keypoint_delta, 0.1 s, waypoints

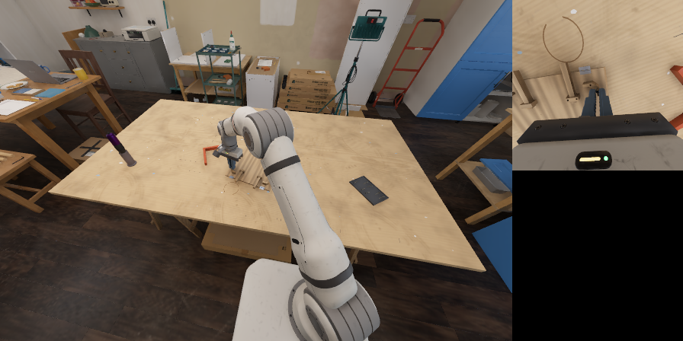R -123 636 604, -1 100 -3, -88 0 47, 6. Base. Head 10 48. Camera 675, 0 74 67, 100 0 0

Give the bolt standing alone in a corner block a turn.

R503502497489501500505501503 B501500500 E498500
